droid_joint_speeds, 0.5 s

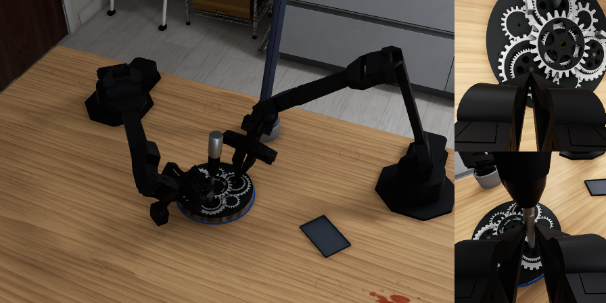R joints 41 56 42 52 102 75, 348 -10 89, -73 39 -57, 51 86 -5, 11. L joints 76 22 99 -25 47 -90, 241 24 43, 37 -16 -92, -4 -99 16, 0. Camera 1323 502 1231, -66 -31 -68, -41 91 -1

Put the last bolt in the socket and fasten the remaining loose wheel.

[0.00, 0.00, 0.00, 0.00, 0.00, 0.00, 0.99, 0.00, 0.00, 0.00, 0.00, 0.00, 0.00, 1.00]
